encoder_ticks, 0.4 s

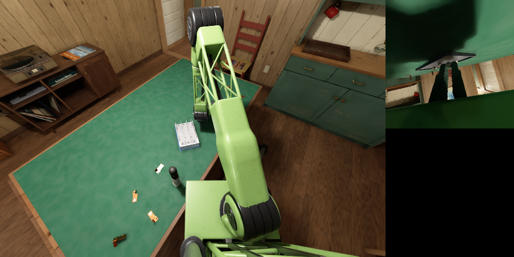R joints -14 57 134 -155 65 6, 797 94 18, 80 -18 -57, 22 97 0, 10. Torso joints 663. Base. Head 0 54. Camera 13 195 815, 59 0 -81, 0 -100 0
1887,2700,3571,283,2788,2112,10,663,0,0,2048,2047,2663

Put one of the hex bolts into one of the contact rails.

1873,2654,3549,430,2761,2026,0,663,0,0,2048,2047,2664
